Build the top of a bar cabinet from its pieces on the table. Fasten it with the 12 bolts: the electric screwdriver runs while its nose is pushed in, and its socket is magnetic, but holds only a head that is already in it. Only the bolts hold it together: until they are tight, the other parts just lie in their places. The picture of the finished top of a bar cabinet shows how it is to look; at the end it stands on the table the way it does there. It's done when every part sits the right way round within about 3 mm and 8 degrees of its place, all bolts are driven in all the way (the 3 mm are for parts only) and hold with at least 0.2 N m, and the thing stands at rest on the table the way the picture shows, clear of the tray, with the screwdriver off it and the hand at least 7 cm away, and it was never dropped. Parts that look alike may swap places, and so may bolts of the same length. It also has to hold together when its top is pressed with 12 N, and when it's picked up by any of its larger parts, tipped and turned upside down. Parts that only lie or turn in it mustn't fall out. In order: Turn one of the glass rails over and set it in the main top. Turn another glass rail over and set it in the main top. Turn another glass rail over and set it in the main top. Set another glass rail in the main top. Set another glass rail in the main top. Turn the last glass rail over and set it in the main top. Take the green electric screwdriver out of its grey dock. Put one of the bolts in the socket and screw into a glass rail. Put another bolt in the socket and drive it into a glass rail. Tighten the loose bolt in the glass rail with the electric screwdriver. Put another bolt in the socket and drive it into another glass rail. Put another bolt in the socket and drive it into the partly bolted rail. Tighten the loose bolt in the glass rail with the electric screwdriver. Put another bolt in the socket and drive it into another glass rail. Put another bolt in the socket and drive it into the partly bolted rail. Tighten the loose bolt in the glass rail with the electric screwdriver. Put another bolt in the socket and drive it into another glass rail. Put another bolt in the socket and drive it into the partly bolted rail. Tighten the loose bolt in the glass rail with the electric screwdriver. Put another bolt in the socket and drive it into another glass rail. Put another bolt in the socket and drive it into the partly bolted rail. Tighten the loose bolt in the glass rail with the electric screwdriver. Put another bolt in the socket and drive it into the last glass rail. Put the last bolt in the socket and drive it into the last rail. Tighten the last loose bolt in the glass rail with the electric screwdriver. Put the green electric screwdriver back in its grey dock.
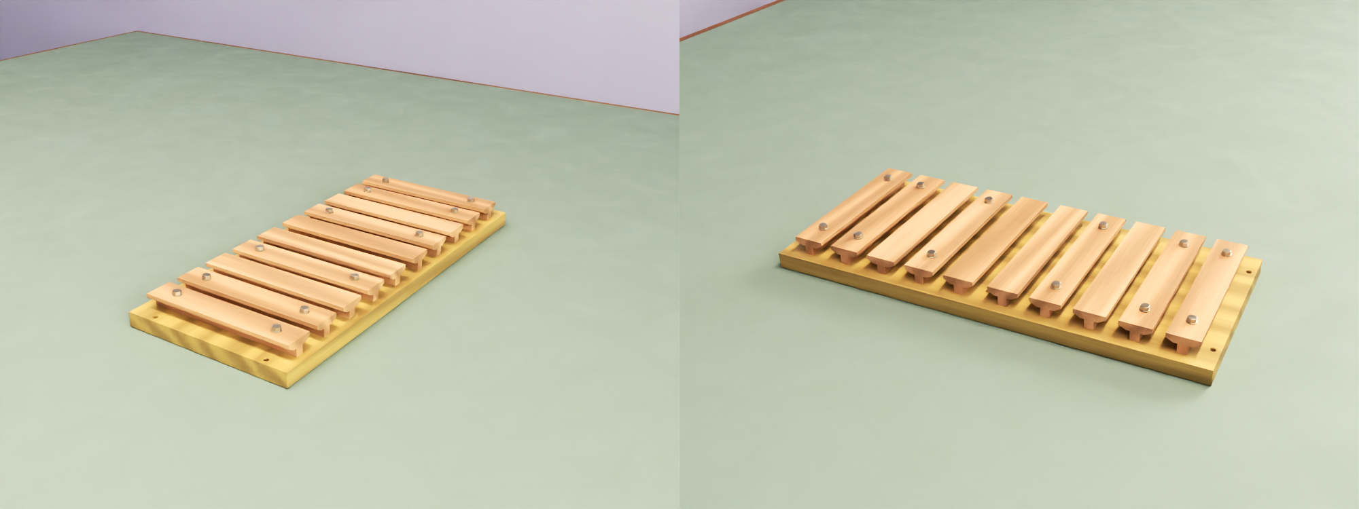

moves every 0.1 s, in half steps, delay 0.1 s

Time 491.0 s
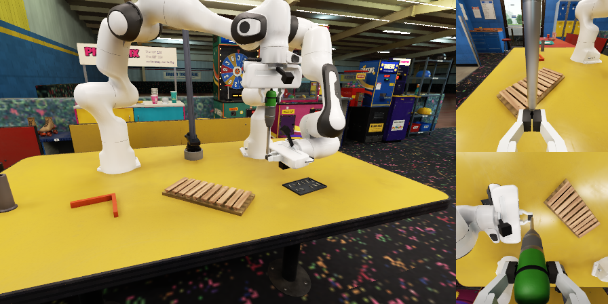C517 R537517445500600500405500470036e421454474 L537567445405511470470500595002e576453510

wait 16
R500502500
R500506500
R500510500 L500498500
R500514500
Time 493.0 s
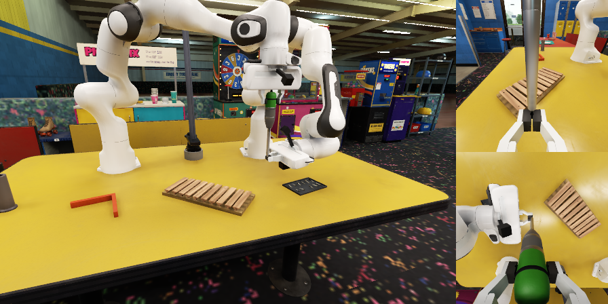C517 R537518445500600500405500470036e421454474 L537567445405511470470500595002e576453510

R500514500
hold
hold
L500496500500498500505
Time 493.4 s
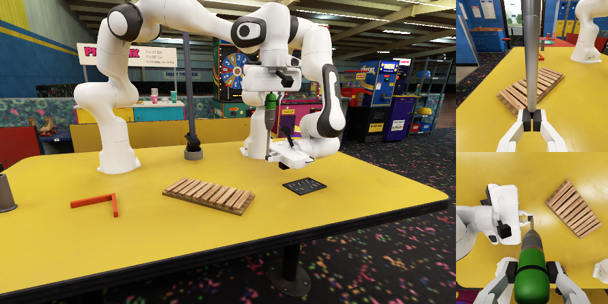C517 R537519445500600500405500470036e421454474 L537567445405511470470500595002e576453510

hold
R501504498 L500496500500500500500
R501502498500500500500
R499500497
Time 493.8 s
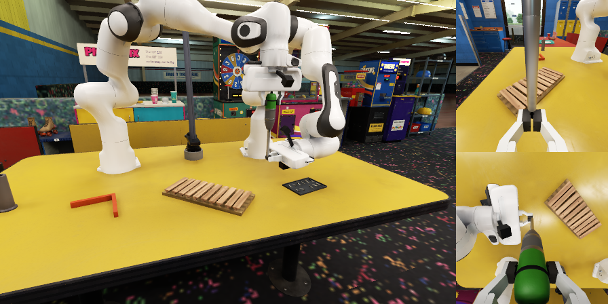C517 R537519444500600500405500470036e421454473 L537567445405511470470500595002e576453511

R498500499
hold
L500498500
R501504498
hold
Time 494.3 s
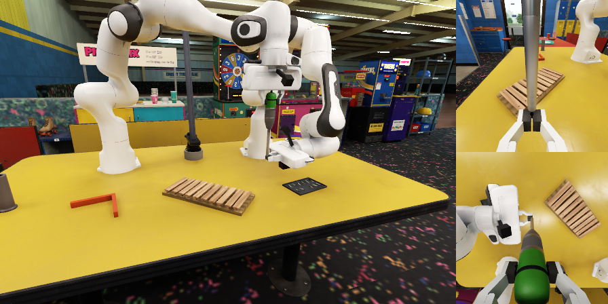C517 R537518444500600500405500470036e421454474 L537567445405511470470500595002e576453511

hold
hold
hold
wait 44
L500500500500500500515
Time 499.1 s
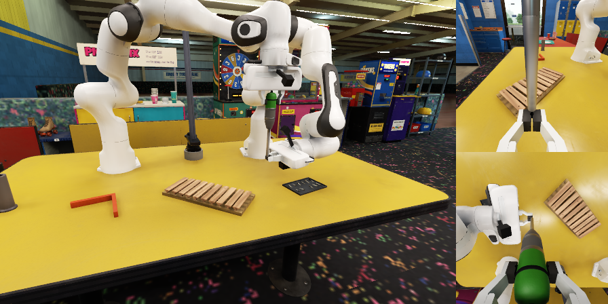C517 R537519444500600501405500470036e421454473 L537567445405511470470500595002e576453511

L500500500500500500509
L500498500
hold
hold
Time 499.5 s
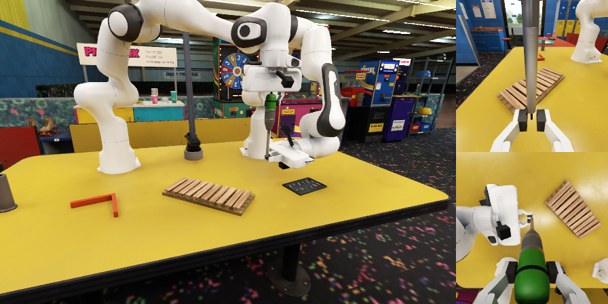C517 R537520444500600500405500470036e421454473 L537567444405511470470500595011e576453511

hold
L504500501
R500494500 L513500504
R498492499 L530500511501502498500
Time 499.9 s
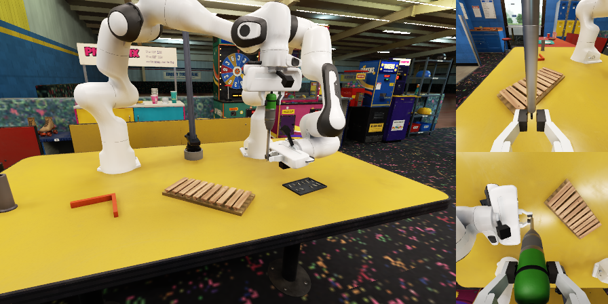C517 R537519444500600501405500470036e421454473 L537567445405511470470500595011e576453511

R498492499 L552502520502508492500
R499490502 L563506526503516484500
R501486503 L552512522505526470500
R499484497 L533516516506536460500
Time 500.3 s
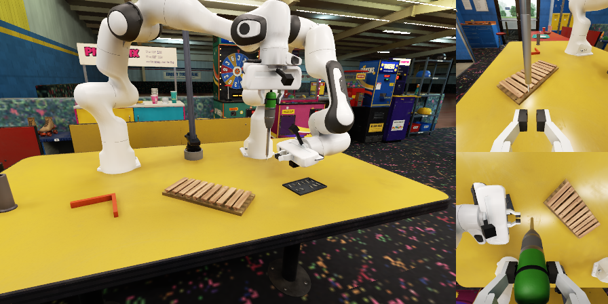C517 R537517444500600500405500470036e421454474 L549568450405523481480500598011e577451513

R488492486 L524516510505542456500
R476504470 L526520510503542455500
R466516456 L526520510498540453500
R462526448 L526520510495540455500
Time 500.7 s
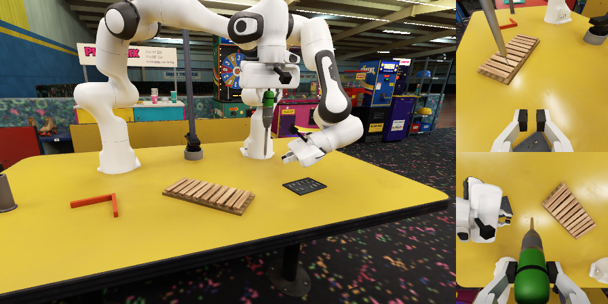C517 R533518439500600500405500469036e418452473 L555572452415552508509500600011e571448514

R457532443 L527516508491542455500
R455534442 L529518507489542455500
R455534444 L527516506484540455500
R455536444 L527518508482540457500
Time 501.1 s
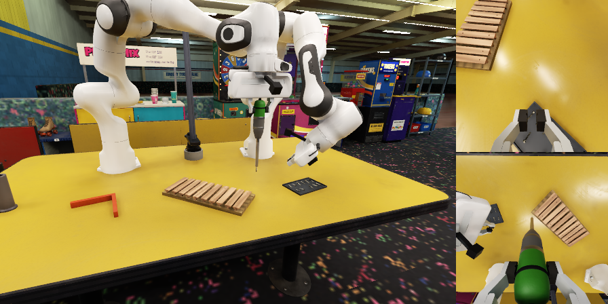C517 R525524428500600500405501469036e415450471 L560575454437574523535500594011e566446515

R455534442 L527516508479542458500
R456530440 L527518508476540461500
R457532443 L529516507472540462500
R462534448 L529516507469540463500
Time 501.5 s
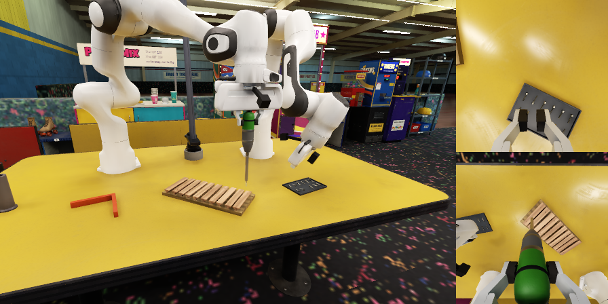C517 R515532416500600500405500469036e412450469 L566579455467591524560501580011e560443518

R472536462 L527514506468542467500
R483536480 L529520507468538469500
R492530493 L536532511472532477500
R497520497 L541542515478524483500
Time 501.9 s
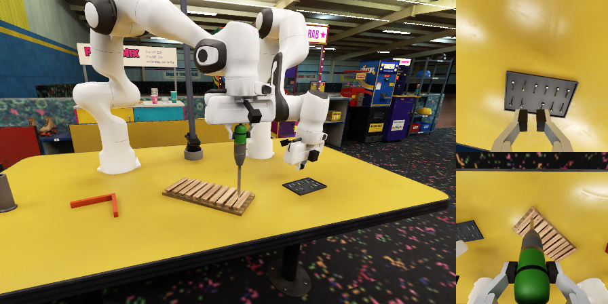C517 R510541409500600500405500470036e411451465 L574584457496600506582500558011e558442521

L536536513486514491500
R500500500 L523522507
L511510504
hold
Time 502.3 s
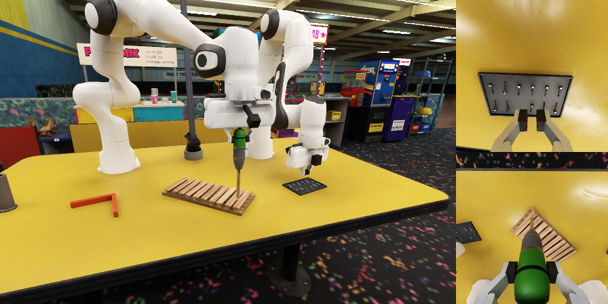C517 R510542409500600500405500470036e411451465 L580589459499600500585501552011e561444517

hold
hold
hold
R500498500
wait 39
R500500500
R500506500
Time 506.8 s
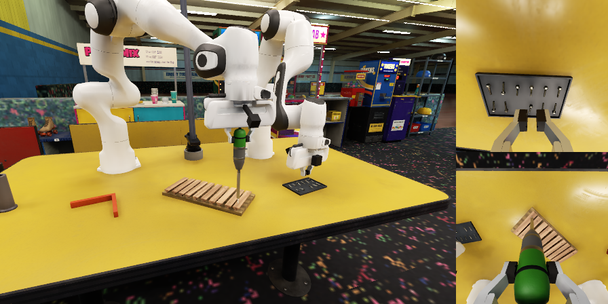C517 R510542409500600500405500470036e411451465 L580589459500600500585500553011e562444517

R501512498
hold
hold
hold
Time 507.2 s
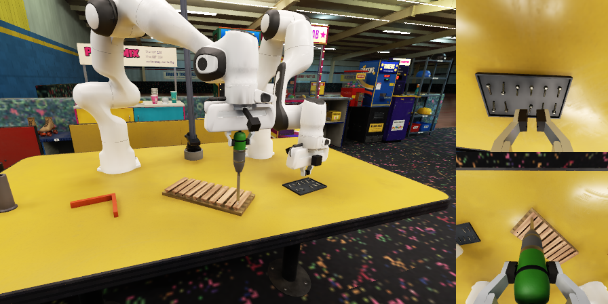C517 R510544409500600500405500470036e412452464 L580589459500600500585500553011e562444517

hold
hold
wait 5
R500502500
R500508500
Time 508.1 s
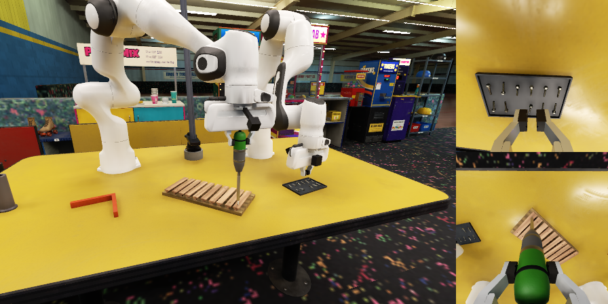C517 R510544409500600500405500470036e412452464 L580589459500600500585500553011e562444517

R499512502
R501510503
R502506501
R500502500
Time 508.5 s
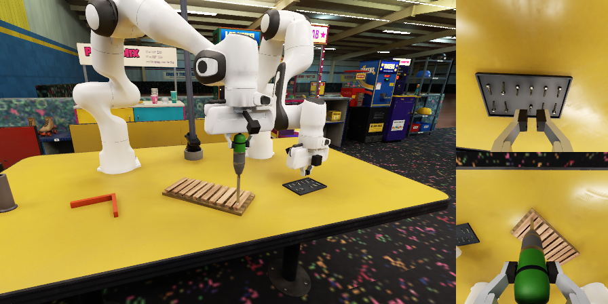C517 R510547409500600500405500470036e412452464 L580589459500600500585500553011e562444517

hold
R498502499
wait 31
R501502503
hold
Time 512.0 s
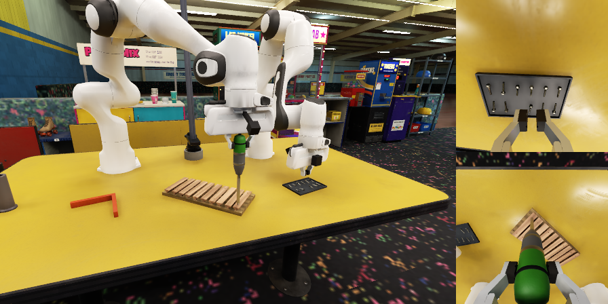C517 R510547409500600501405500470036e412452464 L580589459500600500585500553011e562444517

hold
R499502502
hold
R498502499
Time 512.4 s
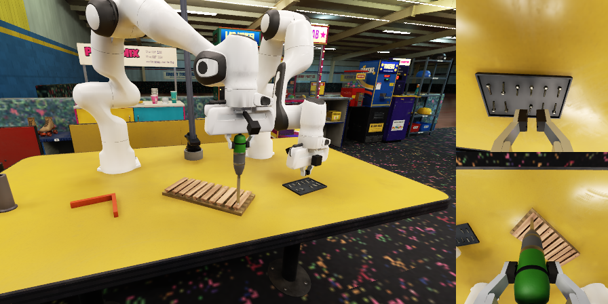C517 R510547409500600500405500470036e412452464 L580589459500600500585500553011e562444517

R499502497
R499502496
R503502499
R504502501
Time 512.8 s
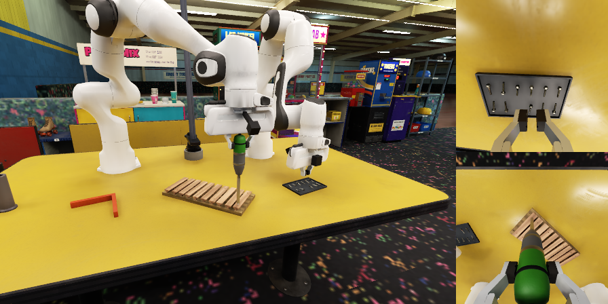C517 R510547409500600501405500470036e412453464 L580589459500600500585500553011e562444517

hold
R499502502
hold
hold
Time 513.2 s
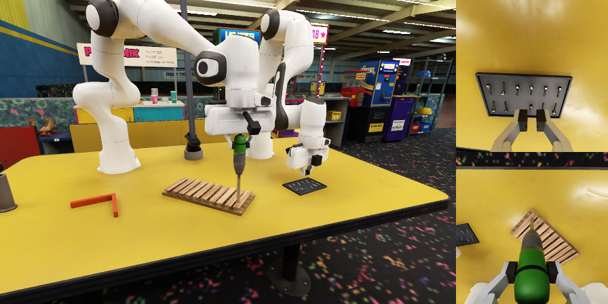C517 R510547409500600500405500470036e412453464 L580589459500600500585500553011e562444517

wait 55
L500504500
L498514499500504500500
L498528499500506500500
L498538499501508498500
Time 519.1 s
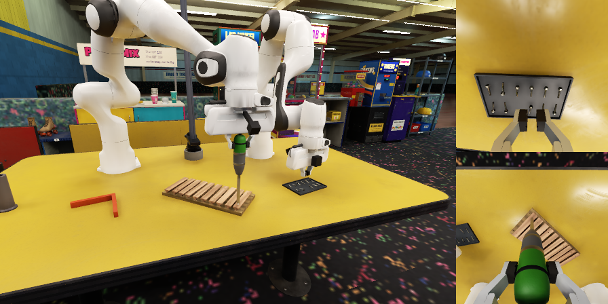C517 R510547409500600500405500470036e412452464 L580590459500600500586500552011e562445516

L500538500501506498500
L500528500500504500500
L500516500
L500506500
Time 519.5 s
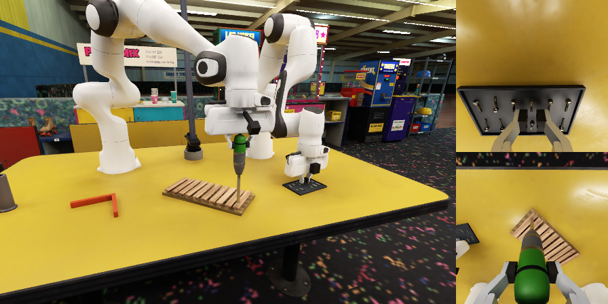C517 R510547409500600500405500470036e412452464 L579598459500600500588500548011e565450509

hold
hold
L500500500500500500496
hold
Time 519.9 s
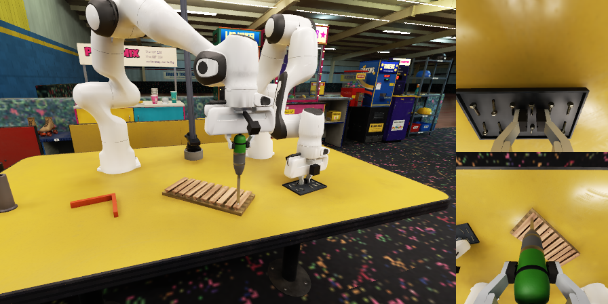C517 R510547409500600500405500470036e412452464 L579598459500600500588500548011e565450508

hold
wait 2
L497498501
L497498503
L496500505
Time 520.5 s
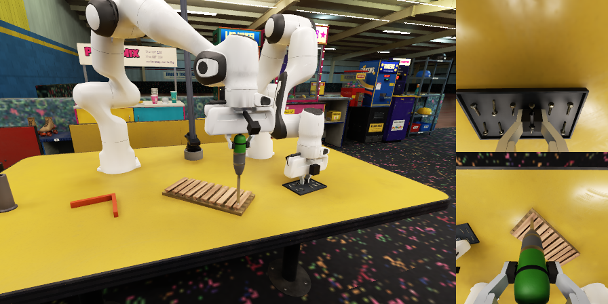C517 R510547409500600500405500470036e412452464 L579598459500600500588500548004e565450509

L498502506
L499504504
hold
L499502502
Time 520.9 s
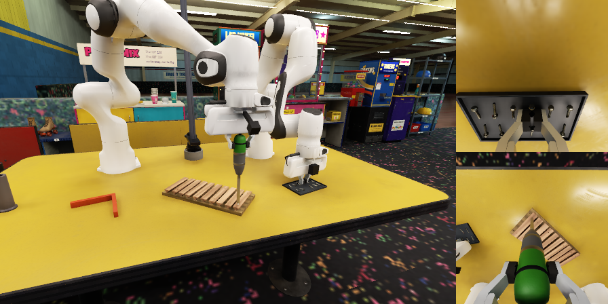C517 R510547409500600500405500470036e412452464 L579599460500600500588500548004e565450508

hold
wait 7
L500500500500500500495
hold
hold
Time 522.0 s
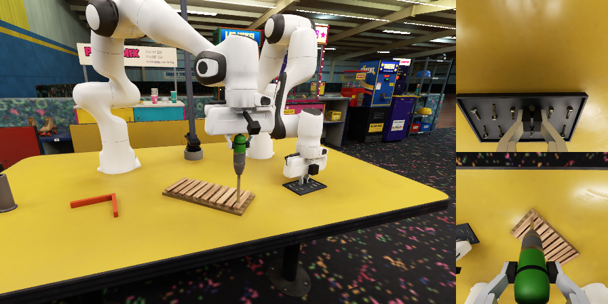C517 R510547409500600500405500470036e412452464 L579599460500600500588500548002e565450508

L499488502
L499470502
L500442500502498501500
L498422499505494504500
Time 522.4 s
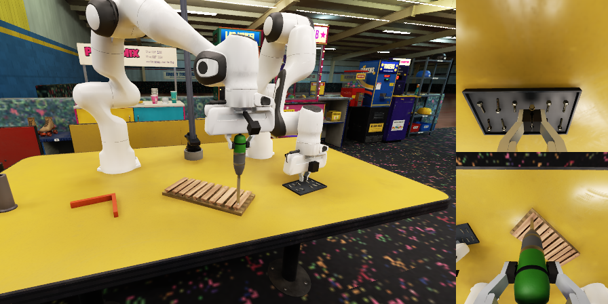C517 R510547409500600500405500470036e412452464 L579593460500600501588500548002e563446514

L487422496516482509500
L473436492528470519500
L462456488534462525500
R500502500 L458472487535460530500
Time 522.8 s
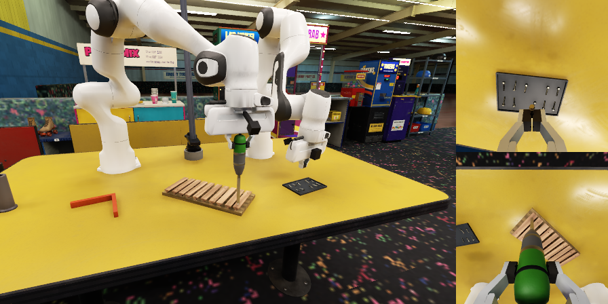C517 R510547409500600500405500470036e412452464 L574579459487598515576500564002e557440524

L456484486534458533500
L459484485531458537500
L459484485527458540500
L459484483525458541500
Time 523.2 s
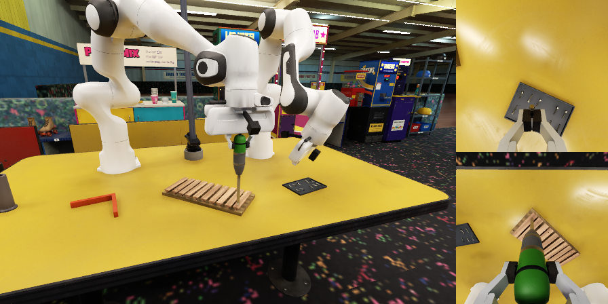C517 R510547409500600500405500470036e412452464 L566576457462589527557500582002e559442520

L459486483522458544500
L459486483517456545500
L461486484513456546500
L464486482511456545500
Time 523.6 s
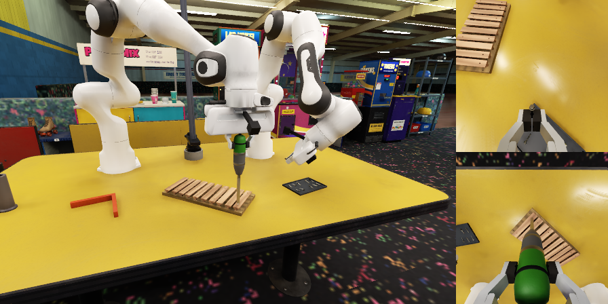C517 R510547409500600500405500470036e412452464 L556572453427565519525500597002e566446515

L464484482509456547500
L464484482504456547500
L464484481500456548500
L464484482496458547500
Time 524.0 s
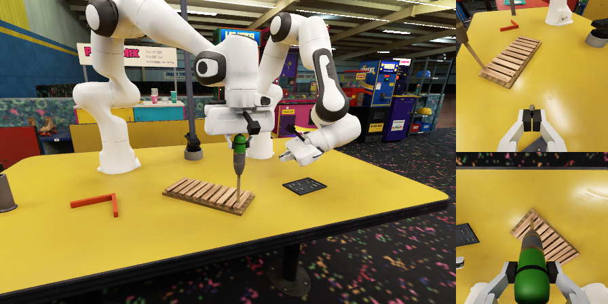C517 R510547409500600500405500470036e412452464 L549569449409541498498500600002e571448514

L460484481493460544500
L457486483493464537500
L458492487495478524500
L465498491499490510500e508506494
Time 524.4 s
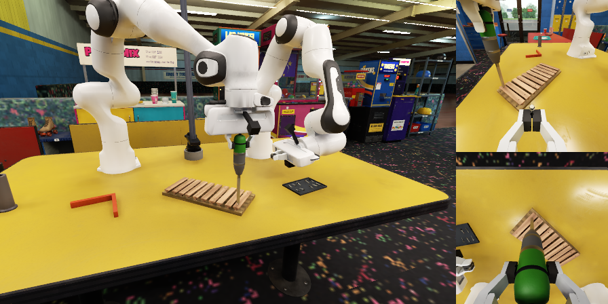C517 R510547409500600500405500470036e412452464 L541566446405513472472500596002e575451512

L477500493499498504500
L492502498
hold
hold
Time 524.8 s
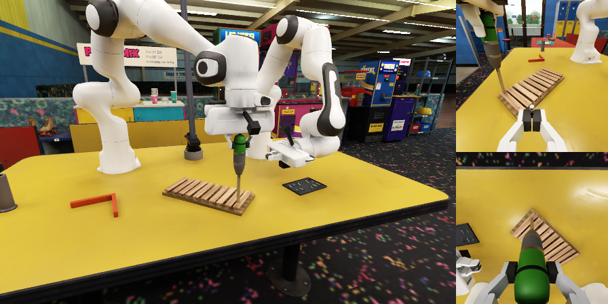C517 R510547409500600500405500470036e412452464 L537566445405511470470500595002e576452511

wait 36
R500504500
R502506501
R502510501
R502510501
R500510500
